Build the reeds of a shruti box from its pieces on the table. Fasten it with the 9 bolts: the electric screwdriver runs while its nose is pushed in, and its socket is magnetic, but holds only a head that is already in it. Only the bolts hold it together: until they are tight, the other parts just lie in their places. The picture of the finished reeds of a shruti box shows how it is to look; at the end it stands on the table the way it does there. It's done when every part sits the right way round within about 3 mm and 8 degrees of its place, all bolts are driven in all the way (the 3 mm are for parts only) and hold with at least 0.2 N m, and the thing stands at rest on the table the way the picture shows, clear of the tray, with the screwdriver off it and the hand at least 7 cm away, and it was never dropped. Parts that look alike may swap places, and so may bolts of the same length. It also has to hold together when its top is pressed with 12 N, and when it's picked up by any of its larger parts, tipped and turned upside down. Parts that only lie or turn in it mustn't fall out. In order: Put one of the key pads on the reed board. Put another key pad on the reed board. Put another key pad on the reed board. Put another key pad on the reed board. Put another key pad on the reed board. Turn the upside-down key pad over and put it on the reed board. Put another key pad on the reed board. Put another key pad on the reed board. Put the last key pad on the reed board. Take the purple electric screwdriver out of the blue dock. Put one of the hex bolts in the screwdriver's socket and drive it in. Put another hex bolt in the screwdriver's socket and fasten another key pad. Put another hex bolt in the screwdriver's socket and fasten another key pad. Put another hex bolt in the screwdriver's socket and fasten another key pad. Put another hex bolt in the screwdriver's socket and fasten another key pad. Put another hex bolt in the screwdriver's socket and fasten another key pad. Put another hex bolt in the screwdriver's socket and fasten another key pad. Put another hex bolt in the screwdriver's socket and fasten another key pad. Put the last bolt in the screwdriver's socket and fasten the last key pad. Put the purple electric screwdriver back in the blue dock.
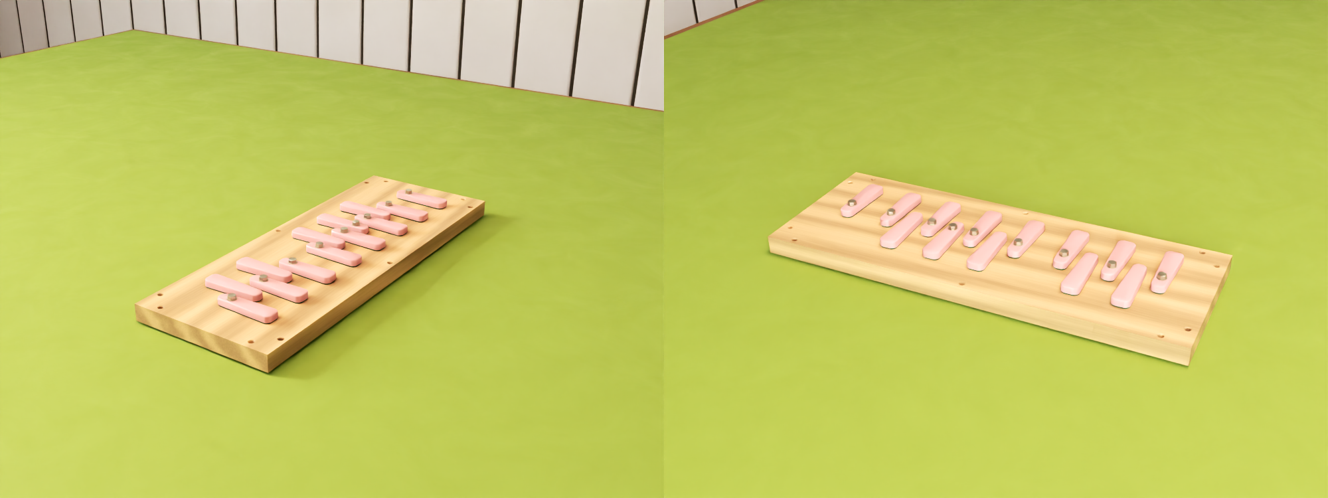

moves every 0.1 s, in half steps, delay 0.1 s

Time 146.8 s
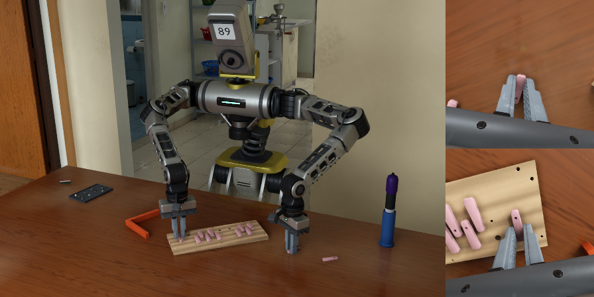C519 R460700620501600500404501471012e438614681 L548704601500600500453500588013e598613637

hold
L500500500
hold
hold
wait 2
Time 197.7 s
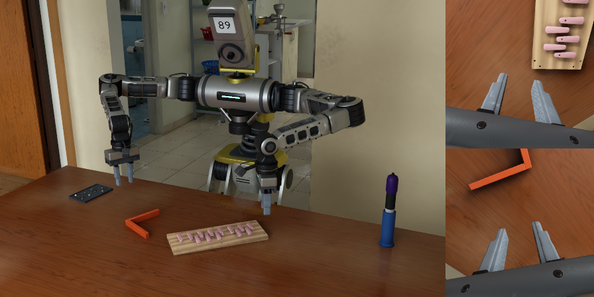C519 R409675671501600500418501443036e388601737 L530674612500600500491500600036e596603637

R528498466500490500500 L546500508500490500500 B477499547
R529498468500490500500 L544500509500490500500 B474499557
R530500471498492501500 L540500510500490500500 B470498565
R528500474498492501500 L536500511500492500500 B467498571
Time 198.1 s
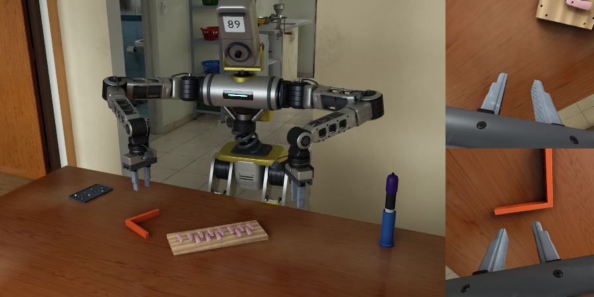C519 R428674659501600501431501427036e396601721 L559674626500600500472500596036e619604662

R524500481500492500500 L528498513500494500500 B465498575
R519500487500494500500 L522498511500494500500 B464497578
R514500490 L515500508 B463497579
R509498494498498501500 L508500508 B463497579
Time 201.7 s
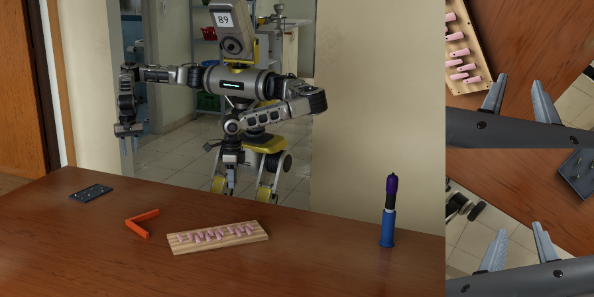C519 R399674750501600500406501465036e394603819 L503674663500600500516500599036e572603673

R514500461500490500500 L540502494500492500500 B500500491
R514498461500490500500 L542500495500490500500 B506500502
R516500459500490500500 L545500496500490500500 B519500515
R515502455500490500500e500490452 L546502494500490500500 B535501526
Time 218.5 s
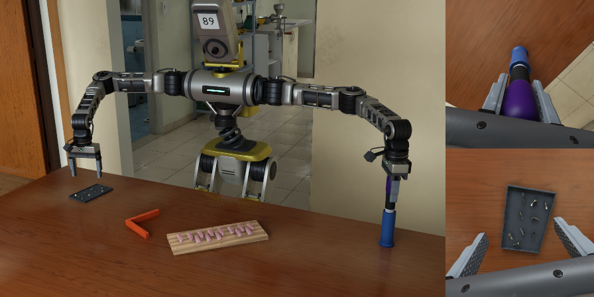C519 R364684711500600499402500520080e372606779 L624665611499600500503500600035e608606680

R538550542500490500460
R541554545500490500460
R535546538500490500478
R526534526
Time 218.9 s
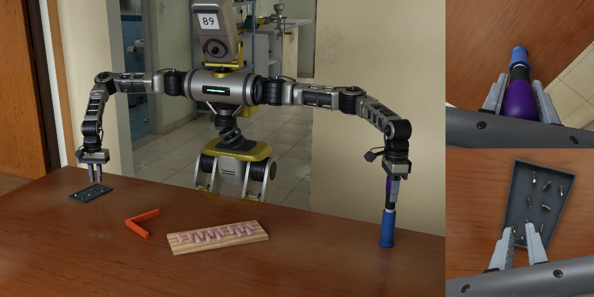C519 R371693720500600499401500514018e373608785 L624665611499600500503500600035e608606680

R515520517500496500500
hold
hold
hold
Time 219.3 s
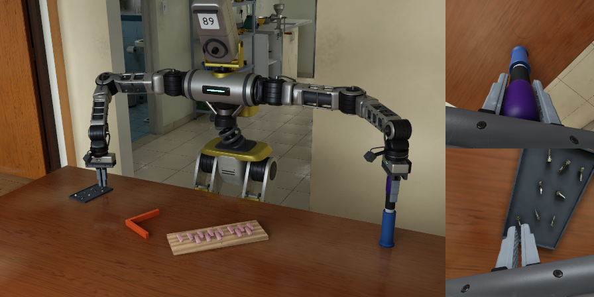C519 R375698724500600499401500510006e374609787 L624665611499600500503500600035e608606680

hold
R502500499
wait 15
R499504498500502500500
R499508498502506499500
R502514499502510499500
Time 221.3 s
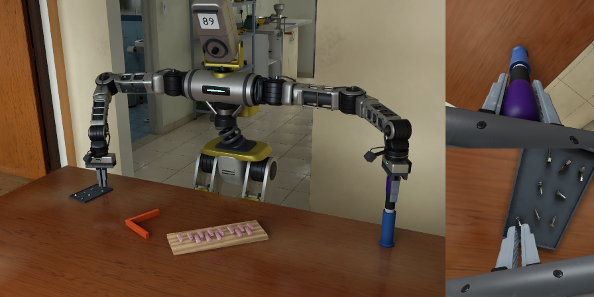C519 R375699724500600499401500511006e374609787 L624665611499600500503500600035e608606680

R502520499500510500500
R500520500500508500500
R500516500
R502512499
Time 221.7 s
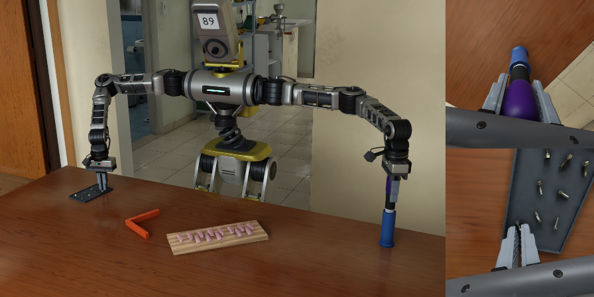C519 R375702724501600500402501518006e373610785 L624665611499600500503500600035e608606680

R500510500
hold
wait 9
R499504498
R499504498500500500497
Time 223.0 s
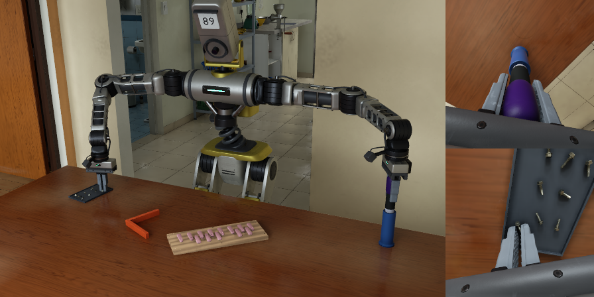C519 R375703724501600500402501518006e373610785 L624665611499600500503500600035e608606680

hold
hold
hold
hold
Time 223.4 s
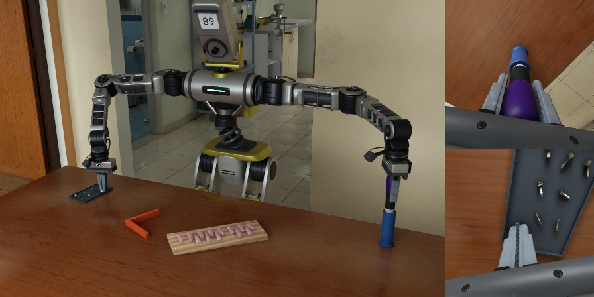C519 R375703724500600500402500518002e373610784 L624665611499600500503500600035e608606680

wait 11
R502500499 L502502499
R502492499 L502496499
R503480497 L502482499
R508468492498496499500 L500458500
R520464482495492491500 L498432499
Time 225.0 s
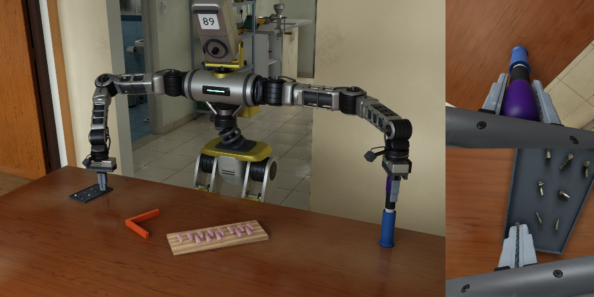C519 R375701723501600500402501517002e374610786 L624663611499600500503500600035e608605681

R540468464491484482500 L498414499
R562476446487474475500e495492472 L500402500
R576484436484468471500 L500396500
R583486432482468470500 L491400496
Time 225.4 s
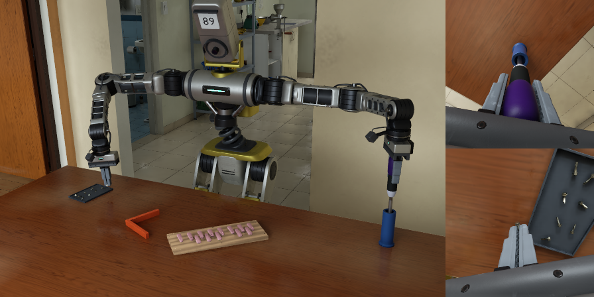C519 R383695716512599494401513506002e373609784 L624647611499600500503500600035e608603680

R585488432479468468500 L475418490
R585486430475468469500e497510451 L451442480
R583488432473470470500 L426470470499502498500e478484479
R583488430471472470500 L408490465
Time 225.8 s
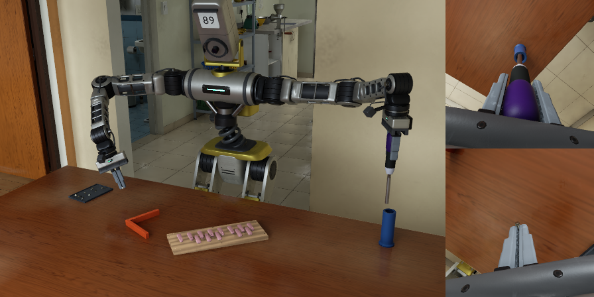C519 R401692701536592486408533479002e372610773 L619630609499600500503500600035e603598675

R585488432469472471500e506524451 L400496467500502500500
R587486431466472472500 L397502470501504502500
R587488431463472471500 L396504474
R586492434461474471500 L397504478500502500500
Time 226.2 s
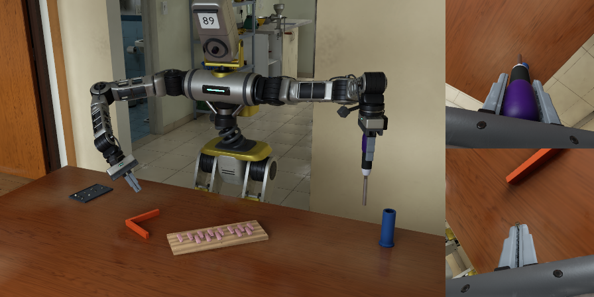C519 R420689686559578477424543452002e373616763 L599629602500600500505500600035e599595670

R586488434459476472500 L396500482500502500500
R586486434457478472500 L397500486500504500500
R586486436455480473500e531568454 L398500490
R587488437453484473500 L397500494501504502500
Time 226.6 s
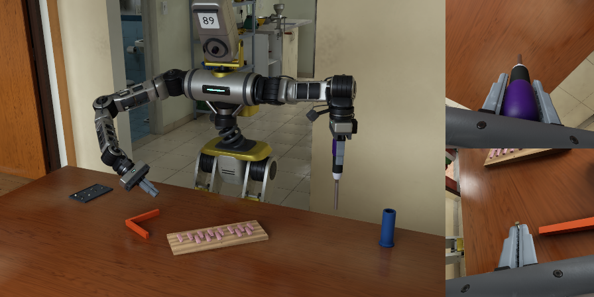C519 R438687672578555470444539427002e378628753 L577629598500600501507499600035e593593665

R585488438452486474500 L397498503
R585488438450488474500 L398498507e471486483
R583490440450490474500 L399500510498502501500
R573492447455494477500 L398502515500504500500
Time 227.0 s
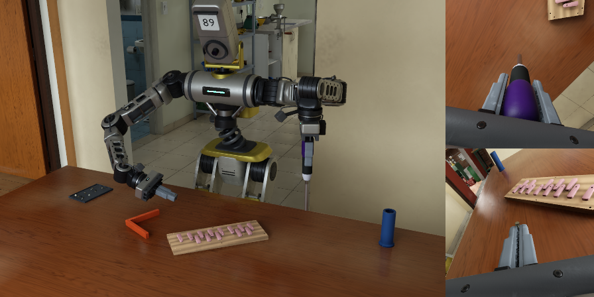C519 R456684658590527465459520411002e389645743 L555630598500600501508499600035e585593660

R552494463465498485500 L398502521500504500500
R529494478478500489500 L397500525500504500500
R512498491491500496500 L398498529
L402500535501502502500
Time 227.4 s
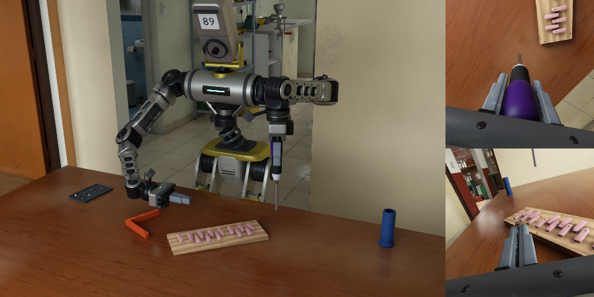C519 R468682649593506464463501407002e403655736 L533630602500600500511500599035e577591656

L405502538500502500500
R501500502500500500500 L406502544500504500500e458488489
L407502548
L413500552500504500500
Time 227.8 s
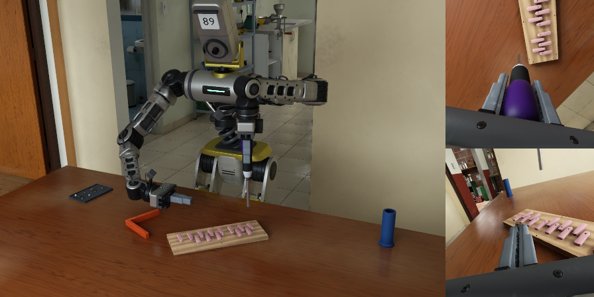C519 R468682649593505464463500407002e403655736 L512631610500600501513499599035e568590653

L414500556
L415500560501504502500
L418500565
L421500569500502500500e452486498
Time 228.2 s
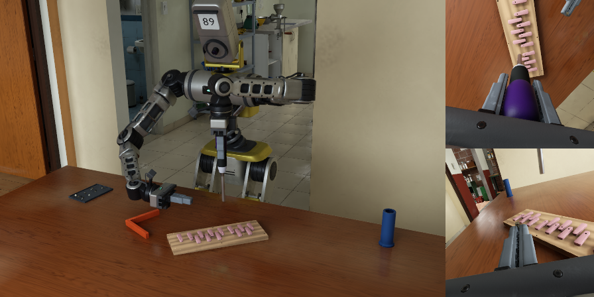C519 R468682649593505464463500407002e403656736 L493632622500600501516499599035e558588651

L422500573500504500500
L427498575
L434500578500504500500
L444502571
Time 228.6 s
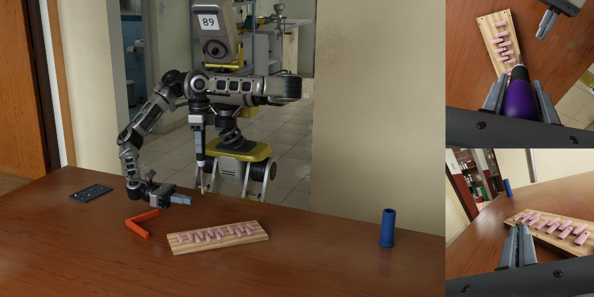C519 R468682649593505464463500407002e403656736 L477632637500600501518499598035e547586650

L461500554
L478498533501502502500
L492498515
R500500500
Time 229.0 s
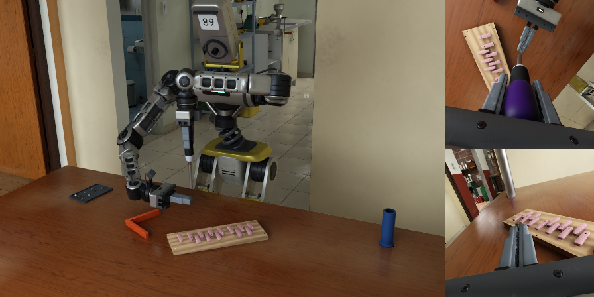C519 R468682649593505464463500407002e403656736 L468632649500600500519500598035e540585651

hold
L499498498
hold
hold
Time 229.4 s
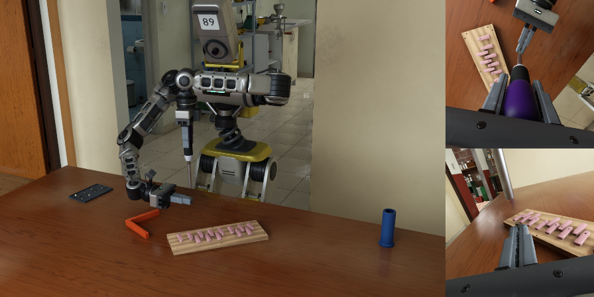C519 R468682649593505464463500407002e403656736 L468632649500600500520500598035e540585651

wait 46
L501502502
L501510502
L500520500
L498528501
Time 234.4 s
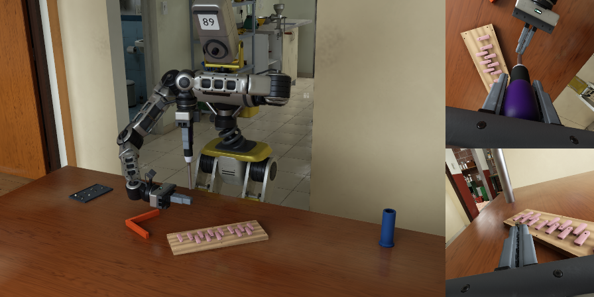C519 R468682649593505464463500407002e403656736 L468634650500600500520500598035e540586651

L500530500
L500526500
L500520500
L500516500
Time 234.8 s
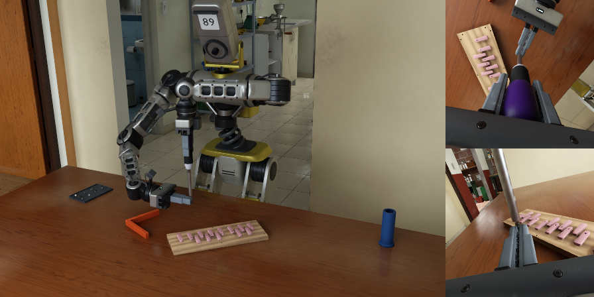C519 R468682649593505464463500407002e403656736 L467640649500600500520500598035e540588650

R500498500 L502514499
L502516499
L502516499
hold
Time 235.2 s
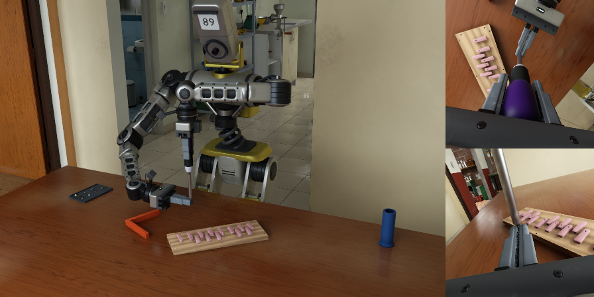C519 R468683649593506463463500407002e403656736 L468642649500600501520499598035e540590650

L501510502
hold
hold
L500504500
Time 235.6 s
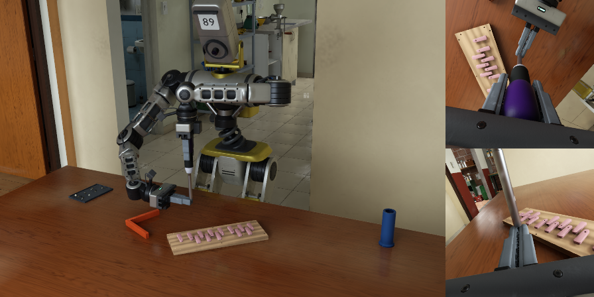C519 R468683649593506463463500407002e403656736 L468643649500600500519500598035e540590650

L500500500
L500496500
L499496502
hold
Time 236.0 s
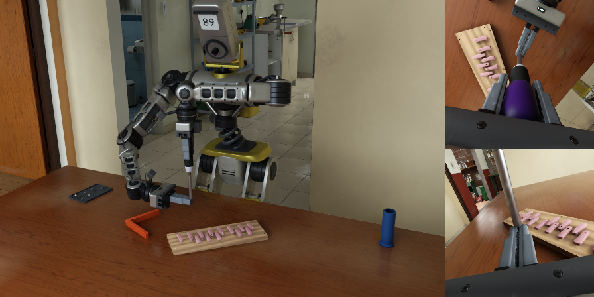C519 R468682649593506463463500407002e403656736 L468642649500600500519500598035e540590650

hold
L500502500
hold
hold
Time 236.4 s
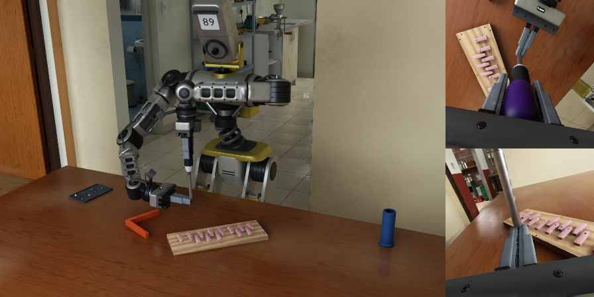C519 R468682649593505463463500407001e403656736 L468642649500600500520500598035e540590650

hold
hold
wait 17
R500498500499500498508
R500500500
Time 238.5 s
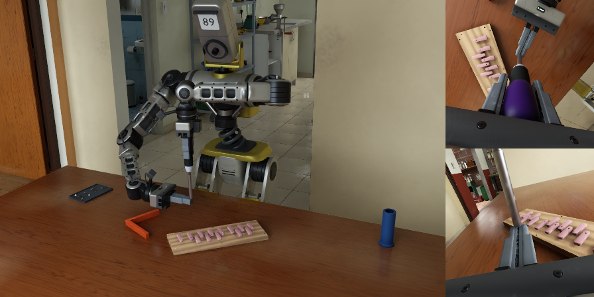C519 R468682649593505464463500407001e403656736 L468642649500600500520500598035e540590650

hold
hold
L500496500
R494498502 L500492500
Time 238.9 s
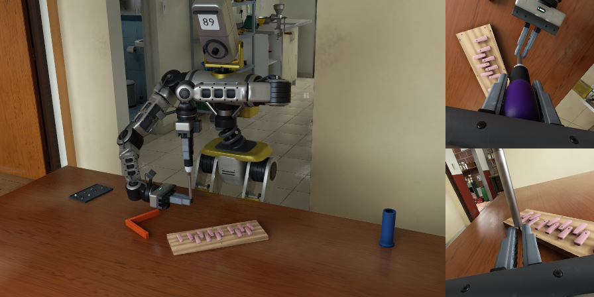C519 R468683649593505464464500407009e403656736 L468642649500600500520500598035e540590650

R485498506 L500488500
R468500513501500504500 L500490500
R454500521503500505500 L504494499
R435502530511500511500 L521500492
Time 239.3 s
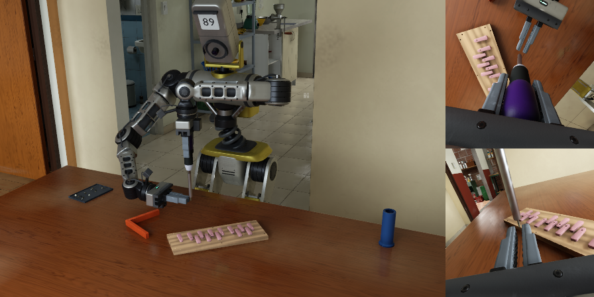C519 R464682651593506464463500407009e401655737 L468641649500600501520500598035e540589650

R422506540518500522503 L540506481e541500497
R413508546525502531503 L563514473
R408510551530504533497 L580518466
R407514554530506533500 L592522463
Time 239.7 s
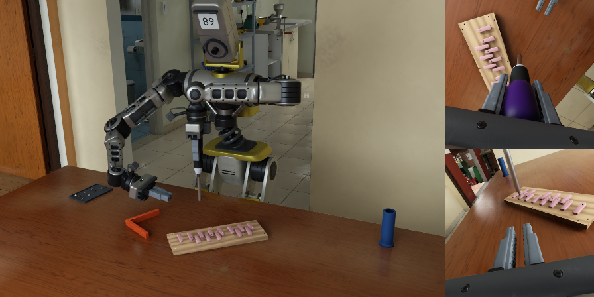C519 R444684661588531465461509409007e386643748 L480644644499600500520500598035e553591649

R407514554528506534500e450430538 L594520464
R407514554528506534500 L595520468
R403514555528506534500 L598520472
R404516559526508535500 L600520471e582512530
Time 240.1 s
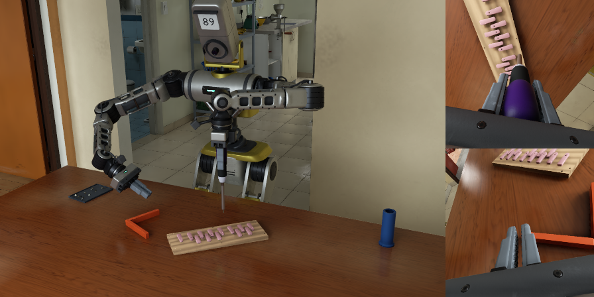C519 R427686671577555469454516413007e379632754 L498648637499600500520500598035e567594651

R404516561524508535500 L599520474
R404516561523510533500 L582514480
R404516561523510531500 L557510487
R406516560523510531500 L529504492
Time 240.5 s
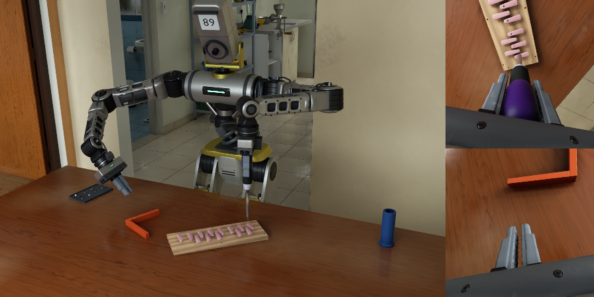C519 R406690684559577476443518420007e374622764 L517652632499600500520500598035e583598658

R406514560521510532500e494468533 L512500497
R406514560519512532500 L502498499
R405514563519512534500
R405516563519512534500
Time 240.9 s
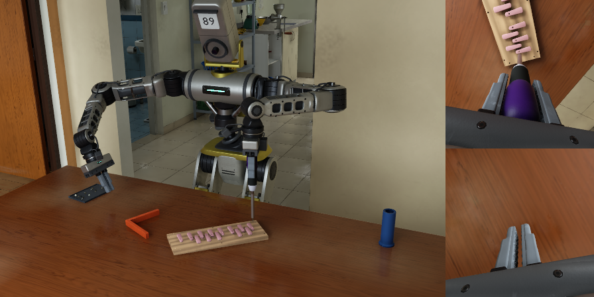C519 R386693698537592485433516428007e373616771 L519652632500600500520500598035e586598660

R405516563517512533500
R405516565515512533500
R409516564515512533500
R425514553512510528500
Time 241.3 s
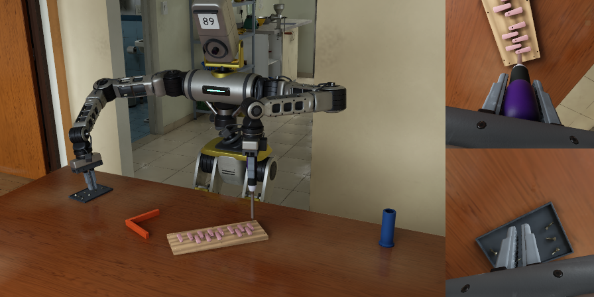C519 R366696711513599495424507436007e373614778 L519652632500600500520500598035e586598660

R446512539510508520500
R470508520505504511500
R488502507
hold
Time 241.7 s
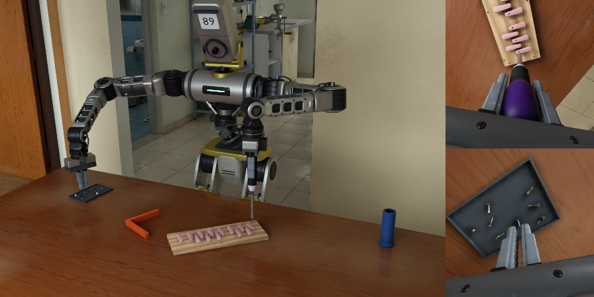C519 R356698718501600500420500439007e373613782 L519652632500600500520500598035e586598660

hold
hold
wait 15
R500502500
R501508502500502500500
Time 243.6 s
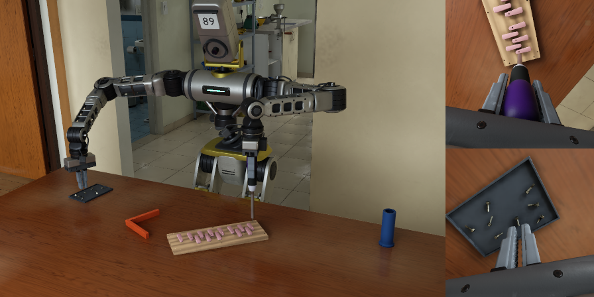C519 R356698718501600500420500439007e373613782 L519652632500600500520500598035e586598660

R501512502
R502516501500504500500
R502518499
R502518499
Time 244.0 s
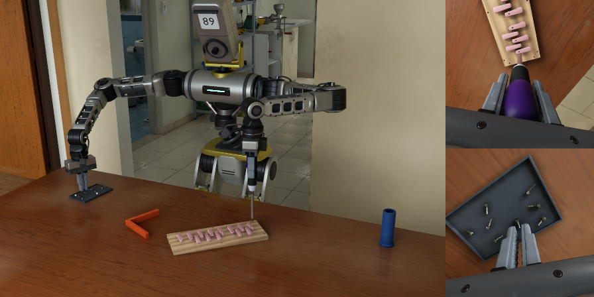C519 R356701719501600500419500441007e373614781 L519652632500600500520500598035e586598660

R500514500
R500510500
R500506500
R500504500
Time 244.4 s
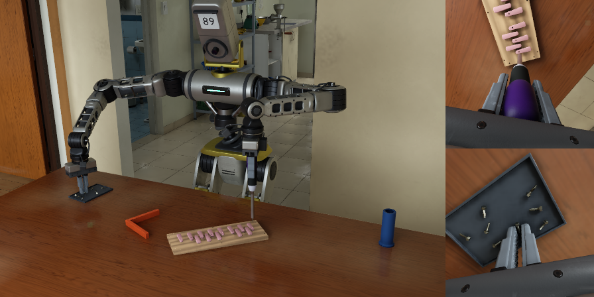C519 R356703718501600500419500441007e373615780 L519652632500600500520500598035e586598660

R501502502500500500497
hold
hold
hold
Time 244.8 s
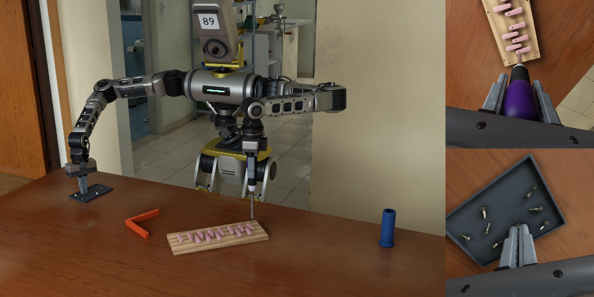C519 R356703718500600500419500441002e373615780 L519652632500600500520500598035e586598660

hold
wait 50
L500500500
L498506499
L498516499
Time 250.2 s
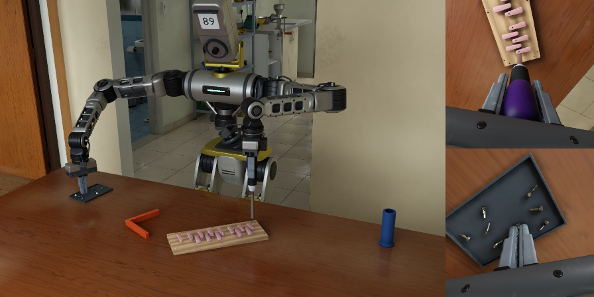C519 R356703718500600500419500441002e373615780 L519652632500600500520500598035e586598660

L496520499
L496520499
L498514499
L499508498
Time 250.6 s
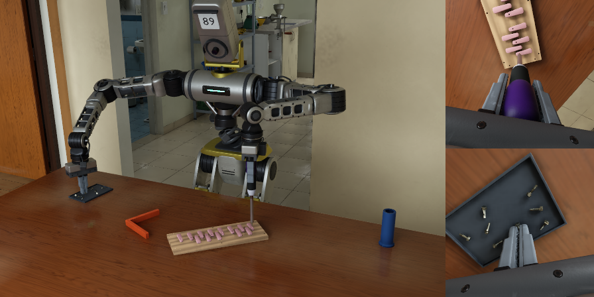C519 R356703718500600500419500441002e373615780 L519657631500600500520500598035e585599659

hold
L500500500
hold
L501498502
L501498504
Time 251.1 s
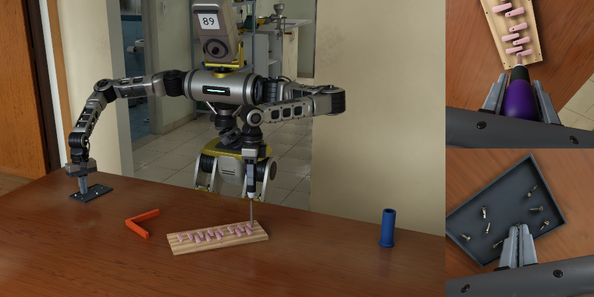C519 R356703718500600500419500441002e373615780 L519658631500600500520500598035e585600659

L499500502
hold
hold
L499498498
